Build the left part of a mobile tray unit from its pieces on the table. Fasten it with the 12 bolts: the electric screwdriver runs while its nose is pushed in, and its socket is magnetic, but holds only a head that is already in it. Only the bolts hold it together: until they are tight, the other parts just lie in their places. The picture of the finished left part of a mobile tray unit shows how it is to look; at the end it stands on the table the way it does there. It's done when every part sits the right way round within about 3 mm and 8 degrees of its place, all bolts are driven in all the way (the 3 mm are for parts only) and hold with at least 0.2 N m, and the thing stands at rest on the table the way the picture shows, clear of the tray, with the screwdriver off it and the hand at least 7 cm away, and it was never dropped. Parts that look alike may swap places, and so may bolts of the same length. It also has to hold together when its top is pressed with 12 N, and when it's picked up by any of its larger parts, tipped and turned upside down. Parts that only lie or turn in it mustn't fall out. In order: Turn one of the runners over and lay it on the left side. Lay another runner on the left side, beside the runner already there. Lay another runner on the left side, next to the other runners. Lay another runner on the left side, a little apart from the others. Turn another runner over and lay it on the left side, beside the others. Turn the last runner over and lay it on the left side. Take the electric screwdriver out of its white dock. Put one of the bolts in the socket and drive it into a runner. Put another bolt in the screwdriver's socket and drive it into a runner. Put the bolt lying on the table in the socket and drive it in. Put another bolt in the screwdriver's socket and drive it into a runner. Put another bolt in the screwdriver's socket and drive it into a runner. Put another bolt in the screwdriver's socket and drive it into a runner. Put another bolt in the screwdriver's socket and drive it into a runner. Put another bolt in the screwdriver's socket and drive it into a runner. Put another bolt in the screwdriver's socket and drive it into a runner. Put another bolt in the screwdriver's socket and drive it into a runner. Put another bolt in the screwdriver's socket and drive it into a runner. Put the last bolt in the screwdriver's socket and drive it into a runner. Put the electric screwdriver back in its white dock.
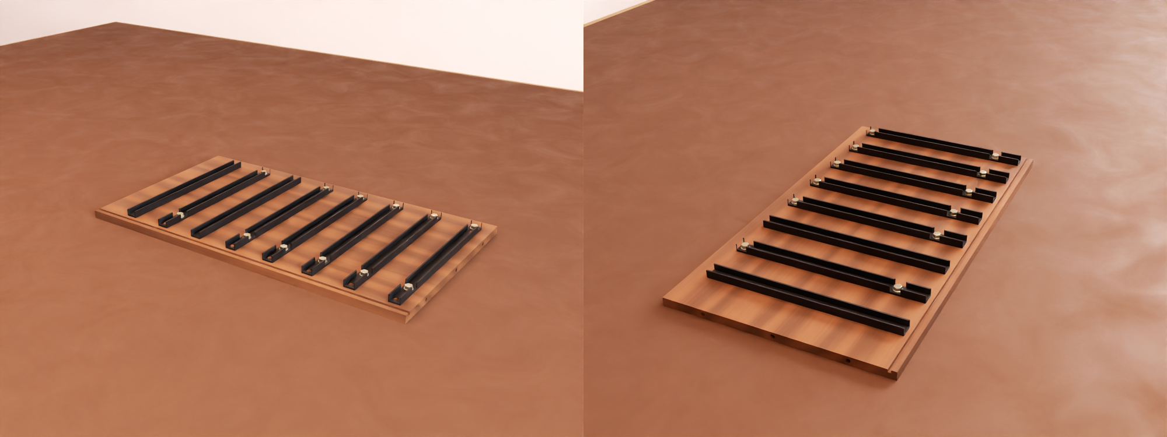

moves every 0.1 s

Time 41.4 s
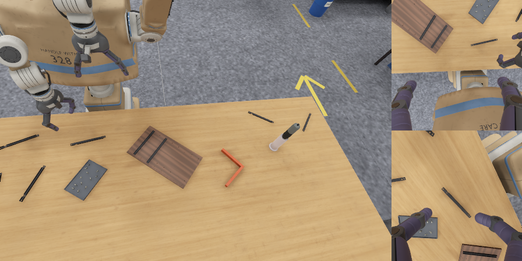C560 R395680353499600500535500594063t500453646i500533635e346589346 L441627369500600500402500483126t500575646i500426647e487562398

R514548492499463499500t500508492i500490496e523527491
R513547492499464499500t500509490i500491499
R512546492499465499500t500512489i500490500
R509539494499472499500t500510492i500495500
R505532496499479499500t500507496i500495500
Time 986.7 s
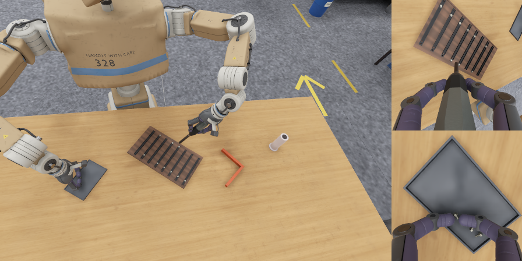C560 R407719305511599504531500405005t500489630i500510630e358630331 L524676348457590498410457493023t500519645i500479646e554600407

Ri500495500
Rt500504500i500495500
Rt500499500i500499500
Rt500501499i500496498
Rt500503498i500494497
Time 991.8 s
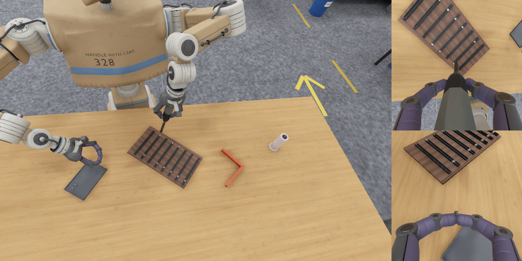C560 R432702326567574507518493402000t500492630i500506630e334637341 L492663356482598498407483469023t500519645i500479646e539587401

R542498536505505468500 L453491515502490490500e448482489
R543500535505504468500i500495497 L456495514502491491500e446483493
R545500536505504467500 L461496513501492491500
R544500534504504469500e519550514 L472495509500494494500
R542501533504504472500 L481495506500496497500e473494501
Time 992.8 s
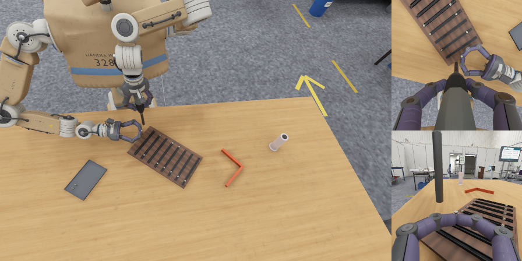C560 R468699356600504505505501400000t500492630i500505630e346674354 L468660362500600499412500453023t500519645i500479646e510579397

R513496514
R508497509
hold
hold
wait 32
R499498502
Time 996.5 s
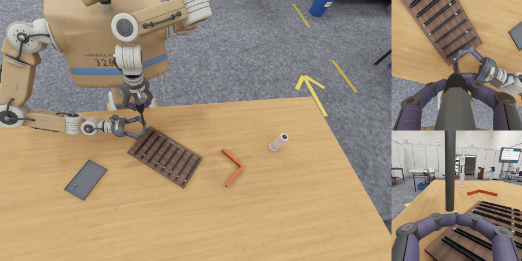C560 R471698359600503505505501400000t500493630i500505630e349676355 L468660362500600499412500453023t500519645i500479646e510579397

R496497504
R494496506
R493495507
R494496506
R498496504
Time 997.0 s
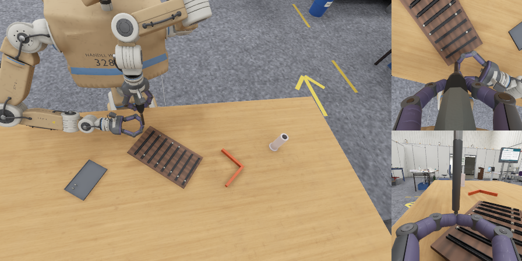C560 R468697361600503505505501400000t500493630i500505630e345675355 L468660362500600499412500453023t500519645i500479646e510579397

R500498502
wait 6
Li500535483
hold
hold
hold
R501499501
R502499501
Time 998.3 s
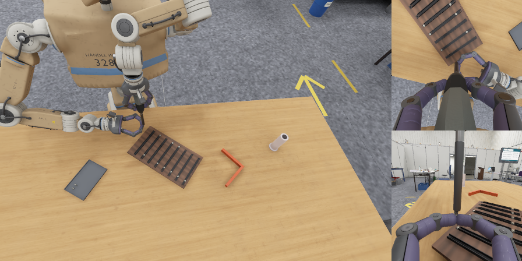C560 R468697362600503505505501400000t500493630i500505630e345675355 L468660362500600499412500453023t500519645i500480646e511579397

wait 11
R501498501
hold
R501497501
R500497501
R500496501
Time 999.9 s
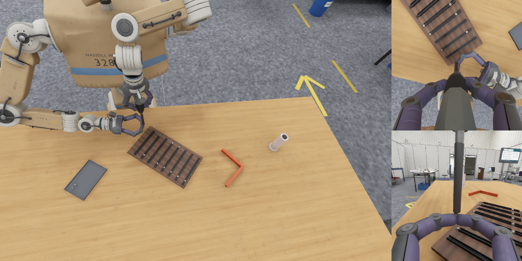C560 R468696362600503505505501400000t500492630i500505630e345675355 L468660362500600499412500453023t500519645i500480646e511579397

R500496501
L501498502
hold
hold
hold
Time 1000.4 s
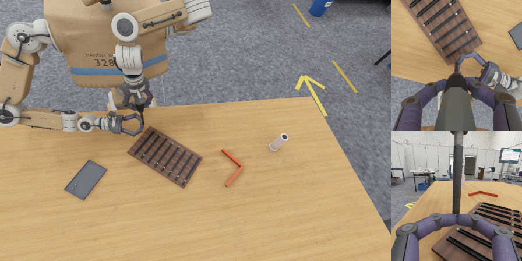C560 R468696361600503505505501400000t500492630i500505630e345675355 L468660362500600499412500453023t500519645i500480646e511579397

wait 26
Rt500502499i500497498
Rt500501500i500499500
Rt500498500i500502500
Rt500496500i500504500
R501499501t500493500i500508500
Rt500495500
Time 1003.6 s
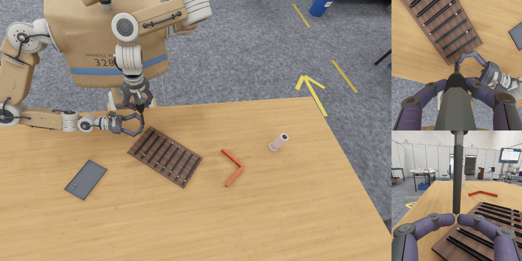C560 R468696361600503505505501400005t500488630i500509631e345675355 L468660362500600499412500453023t500519645i500480646e511579397

hold
hold
hold
hold
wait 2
R498499501 L502497501
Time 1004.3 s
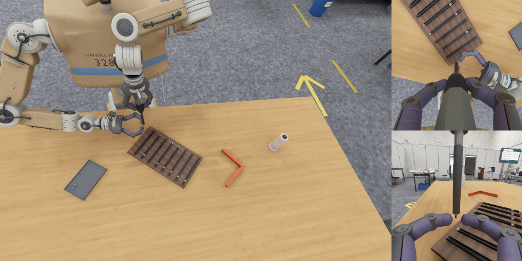C560 R468696361600503505505501400011t500486630i500514631e345675355 L468660362500600499412500453023t500519645i500480646e511579397

R490500500499500500500e493494498 L507494498
R483500499495499501500 L515494495
R483499498484497504500 L528501490
R485498496473496507500 L539508486t500478490
R485496494466494509500 L544512483
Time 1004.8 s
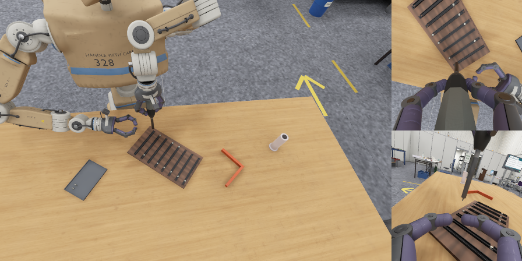C560 R460696359599511507510473404012t500486630i500514631e339669353 L481662357500600499412500453023t500519645i500480646e517579397

R485495493464494509500 L543512483500500499500
R484495493464494509500 L543513483
R483495493463493510500 L543513482
R484494493464491510500e490474492 L542512482
R484494492465489509500 L539511484
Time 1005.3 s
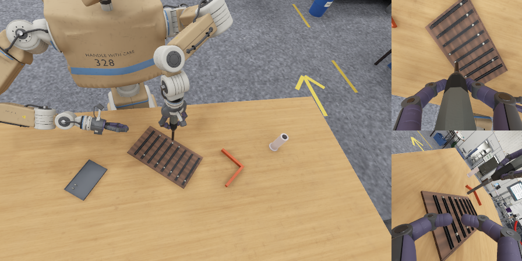C560 R452694355595530507528423443012t500486630i500514631e332657349 L504669348500600500412500453023t500519645i500480646e527584397

R484494492465487509500 L532510488
R485495492465485510500 L523509492
R486495493465484510500 L516507495
R486495493466484510500 L512507496
R486495493467484510500 L508508497
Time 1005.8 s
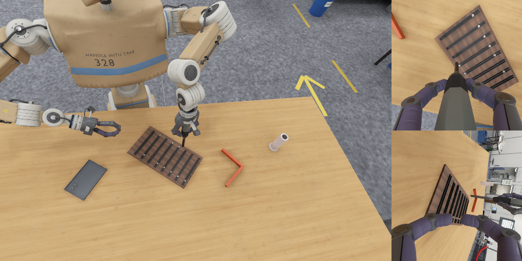C560 R444693350588548507547412509012t500486630i500514631e328645347 L514675344501600500412500453023t500519645i500480646e531588396

R486495492467483509500 L508509497
R485495492469480509500e499480495 L508509498
R483494491469478510500 L507508499
R484494491470477510500 L504505500
R485494492471476510500
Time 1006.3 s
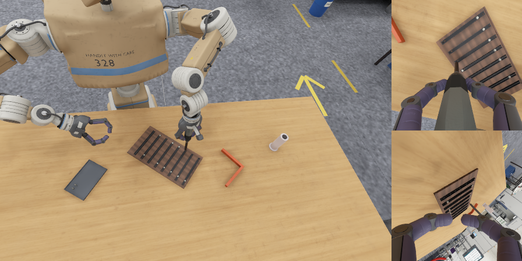C560 R435691345578563506542441569012t500486630i500514631e327636346 L517679342501600500412501453023t500519645i500480646e532592394

R485496493472475510500
R485498492472474510500
R486499491473474510500
R486499491475473510500
R486499493476471510500
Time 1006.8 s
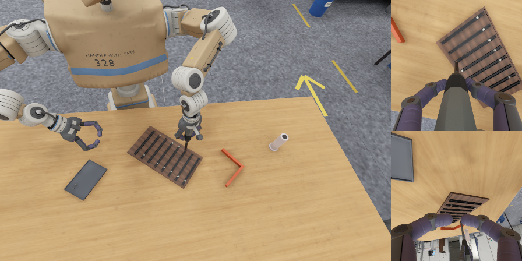C560 R427691339564577506505488599012t500486630i500514631e328629344 L517679342501600499412501453023t500519645i500480646e532592394

R486500494476471510500e508486493
R485500493476470510500 Le497499499
R485501493478470510500
R487501493480469509500 Li500534482
R486503493481468510500
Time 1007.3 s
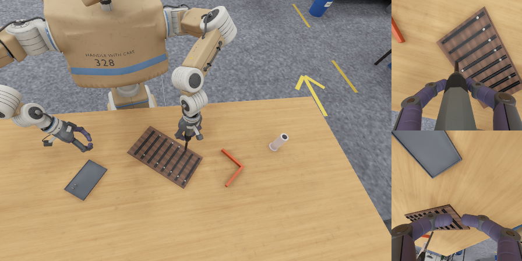C560 R419693335549587504451524584012t500486630i500514631e332622341 L517679342501600500412501453023t500519645i500480646e532591394

R486501492483467510500
R486501492485466510500
R486501493485465510500
R486501494485465510500
R487501494486465510500
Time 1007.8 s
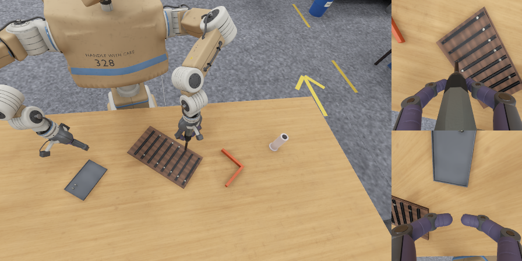C560 R411694330531595503409529531012t500486630i500514631e337618338 L517679342501600499412501453023t500519645i500480646e532591394

R487501492488464510500
R486501492491464510500
R486501492493464510500e517485494
R487500492494463510500
R487500492494463509500e520480495
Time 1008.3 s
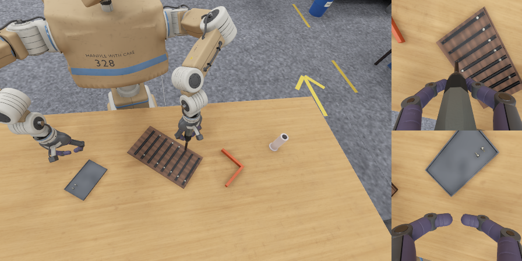C560 R403695324513599504408513464012t500486630i500514631e344612336 L517679342501600499412501453023t500519645i500480646e532591394

R487501493495465509500
R487500494495469508500
R490501497497475507500e512493498
R494500498498484505500
R497499500499492503500
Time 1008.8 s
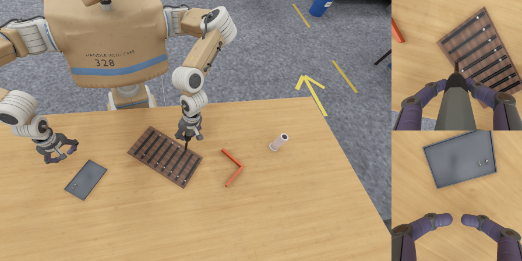C560 R398696321500600500432500427012t500486630i500514631e350606335 L517679342501600499412501453023t500519645i500480646e532591394

L500497502
hold
hold
R501499501
hold
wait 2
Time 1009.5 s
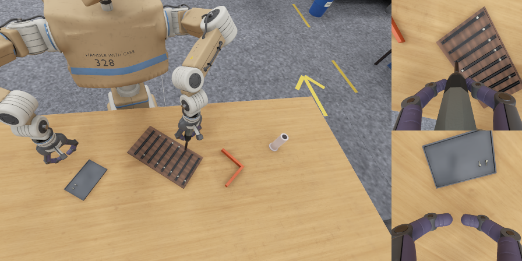C560 R398696321500600500432500426012t500486630i500514631e351606335 L517679342501600499412501453023t500519645i500480646e532591394

hold
hold
hold
hold
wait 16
L501500501
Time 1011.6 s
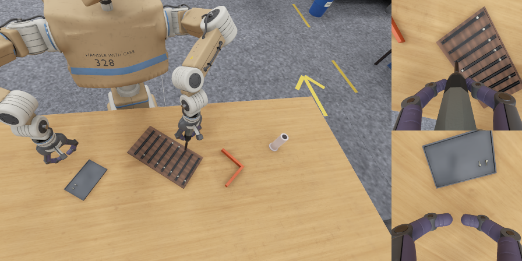C560 R398696321500600500432500426012t500486630i500514631e351606335 L517679342501600499412501453023t500519645i500480646e532591394

L501503501
L501503501
L501501501
hold
L501499501
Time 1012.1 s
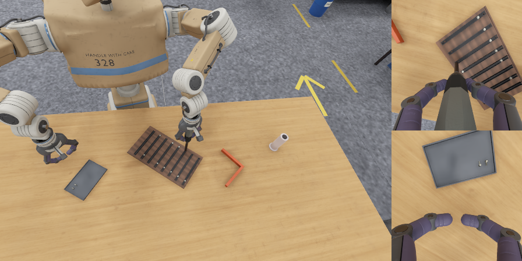C560 R398696321500600500432500426012t500486630i500514631e351606335 L517681342501600500412501453023t500519645i500480646e532592394

L500499501
hold
L500499502
hold
hold
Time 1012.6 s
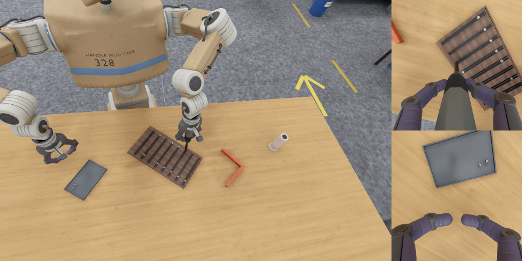C560 R398696321500600500432500426012t500486630i500514631e351606335 L517682342501600499412501453023t500519645i500480646e532592394

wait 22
L500499501
L500502501
L500504501
L500505502
L500507502
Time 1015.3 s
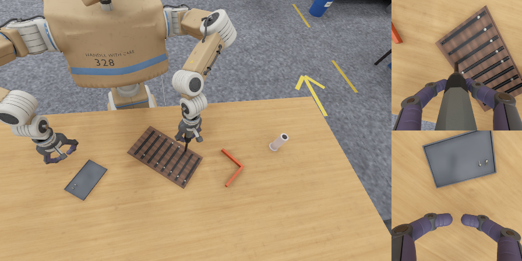C560 R398696321500600500432500426012t500486630i500514631e351606335 L517683342501600499412501453023t500519645i500480646e532593393

L501509502
L501509502
L501511502t500477490i500533484
L501512502
L501513502
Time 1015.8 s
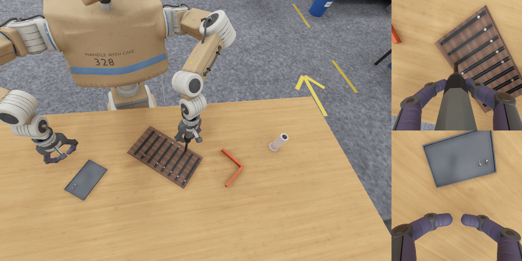C560 R398696321500600500432500426012t500486630i500514631e351606335 L517684342501600499412501453023t500519645i500479645e532594393

L502513502i500534484
L502514502
hold
L501514503
hold
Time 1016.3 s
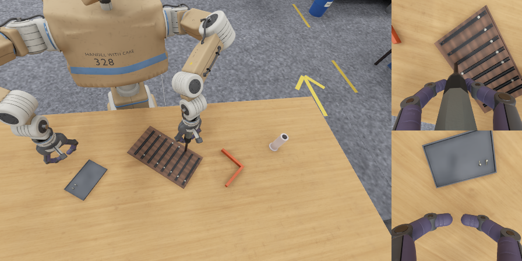C560 R398696321500600500432500426012t500486630i500514631e351606335 L517684342501600499412500453023t500518645i500479645e532594392

L501515503
hold
hold
hold
hold
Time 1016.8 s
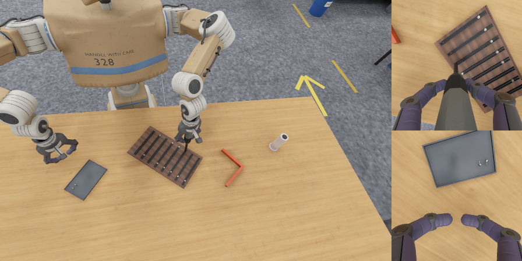C560 R398696321500600500432500426012t500486630i500514631e351606335 L517684342501600499412501453023t500518645i500479645e532595392

L502515503
hold
hold
L501515503
hold
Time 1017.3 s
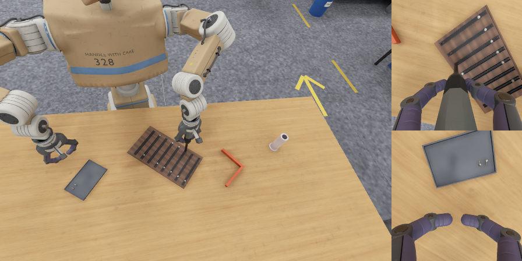C560 R398696321500600500432500426012t500486630i500514631e351606335 L517684342501600499412500453023t500518645i500479645e532595392

hold
hold
L501515503
hold
L501515503
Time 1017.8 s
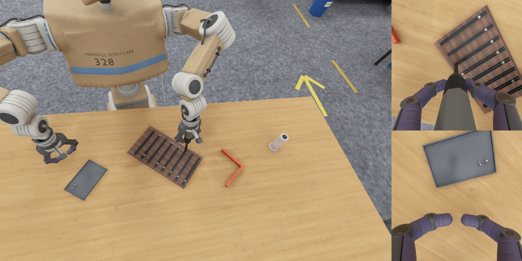C560 R398696321500600500432500426012t500486630i500514631e351606335 L517684342501600499412500452023t500518645i500479645e532595392

hold
hold
hold
hold
hold
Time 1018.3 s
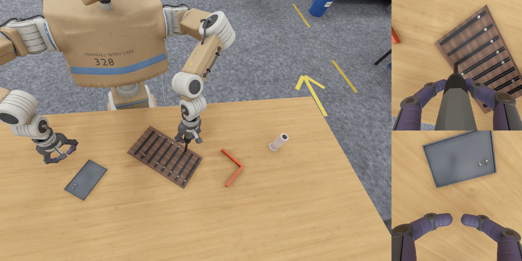C560 R398696321500600500432500426012t500486630i500514631e351606335 L517684342501600499412500453023t500518645i500479645e532595392

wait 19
L502512503
L502508503
L501503502
L501498502500500501500
L505498505498500504500t500478490
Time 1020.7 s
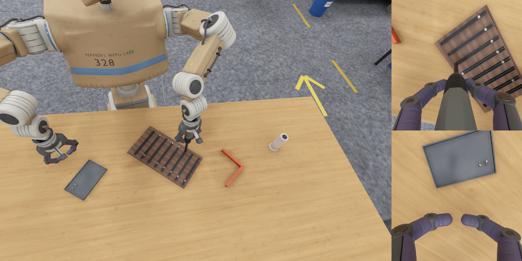C560 R398696321500600500432500426012t500486630i500514631e351606335 L517684341500600500412500453023t500519645i500479646e532594393

L511499508495500509500
L515501510494500512500
L516501509494500513500
L515502509494500513500
L516503509495500513500
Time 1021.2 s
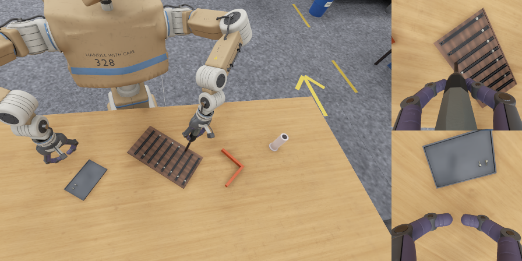C560 R398696321500600500432500426012t500486630i500514631e351606335 L523684345482598490414479454023t500519645i500479646e550596404

L516505510495500513500
L515505510494500512500
L513502509495500510500
L511496507497500508500
L508486504498500505500
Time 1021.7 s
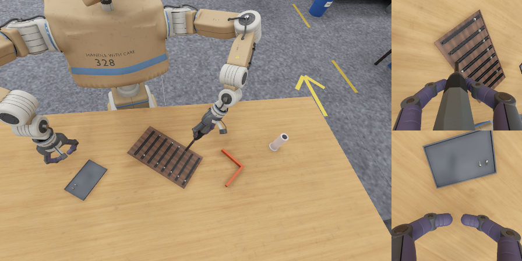C560 R398696321500600500432500426012t500486630i500514631e351606335 L530685349464591481420459457023t500519645i500479646e563603416

L504477501
L500475501
L498478501
L498486501
hold
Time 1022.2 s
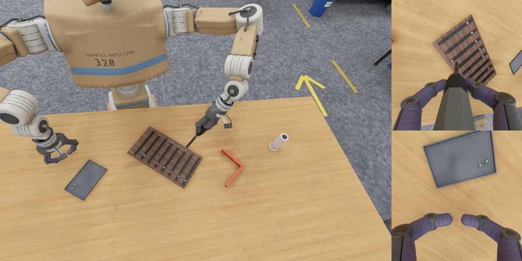C560 R398696321500600500432500426012t500486630i500514631e351606335 L531675349462590480420457457023t500519645i500479646e563599419

hold
hold
hold
hold
hold
hold
hold
hold
hold
hold
hold
hold
hold
hold
hold
hold
hold
hold
hold
hold
hold
hold
hold
hold
hold
hold
hold
hold
hold
hold
hold
hold
hold
hold
hold
hold
hold
hold
hold
hold
hold
hold
Li500534483
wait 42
Lt500478491
hold
hold
Lt500478490
hold
hold
hold
hold
hold
hold
hold
hold
hold
hold
hold
hold
hold
hold
hold
hold
hold
hold
hold
hold
hold
hold
hold
hold
hold
hold
hold
hold
hold
hold
hold
hold
hold
hold
hold
hold
hold
hold
R499499500499502500500t500502500i500499499
R500501496499509500500t500504499i500496498
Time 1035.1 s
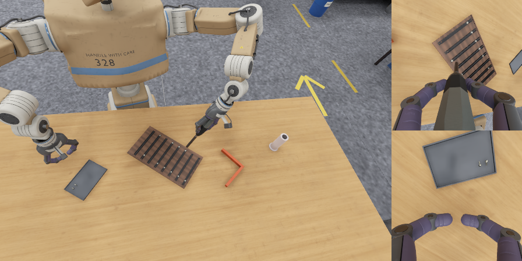C560 R398696321500600500432500427011t500486630i500514631e351606335 L531675349462591480420458457023t500519645i500479646e563599419

R501504491500517500500t500505498i500494497
R504507485500527500500
R506509481500535500500t500498501i500501501
R506510479500541500500
R505510478499542500500i500503502
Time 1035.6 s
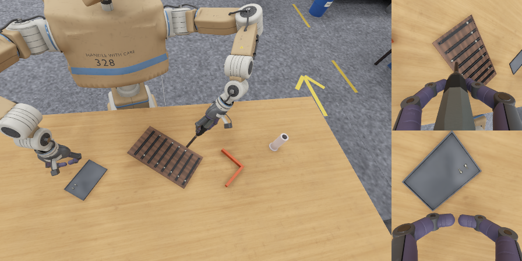C560 R400701313500600501404500471005t500488629i500510629e356610333 L531675349463591480420458457023t500519645i500479646e562599419

R505509477499542500500
R506509477499541500500
R506511478499540500500
R505512481498534500500
R503514486499524500500
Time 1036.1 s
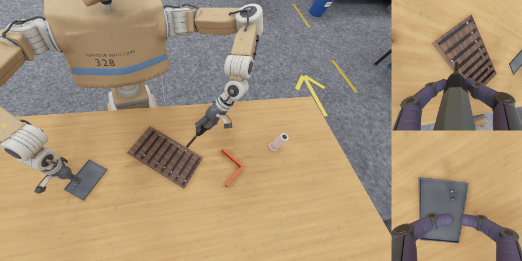C560 R404707301500600500409500541008t500487630i500512630e364617330 L531675349463591480420458457023t500519645i500479646e563599419

R501516492499513500500
R500517497
R500515501
R499509502
hold
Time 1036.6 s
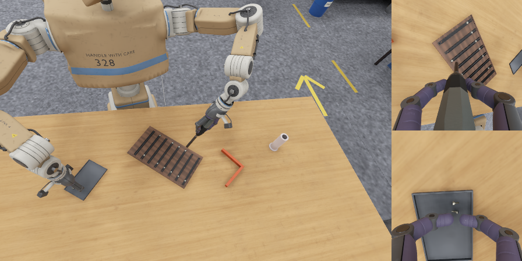C560 R405715299499600500414500552008t500487630i500512630e367623329 L531675349462591480420458457023t500519645i500479646e563599419

hold
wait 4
R500498501500501500500
hold
hold
R499499502
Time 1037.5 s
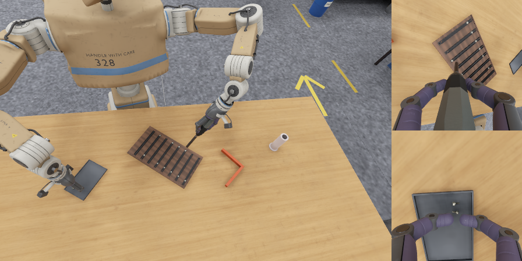C560 R405715299499600499415500552008t500487630i500512630e367623329 L531675349462591480420458457023t500519645i500479646e563599419

hold
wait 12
R499500501
R498502500
R498503500
R499502500
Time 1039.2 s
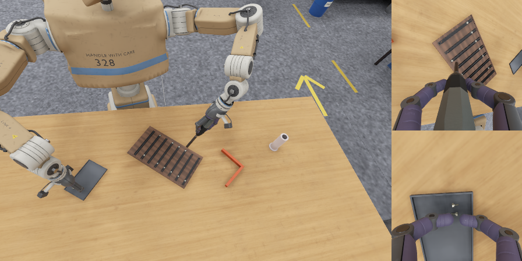C560 R404716299499600500415500552008t500487630i500512630e367624329 L531675349462591480420458457023t500519645i500479646e563599419

R499502501
R499502501
R499502501
R500502502
R500501502
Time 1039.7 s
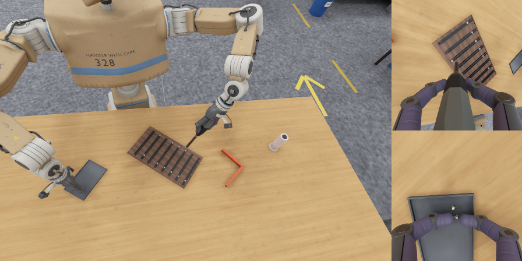C560 R404718298499600499415500552008t500487630i500512630e367625329 L531675349462591480420458457023t500519645i500479646e563599419

hold
hold
hold
hold
hold
R500499500
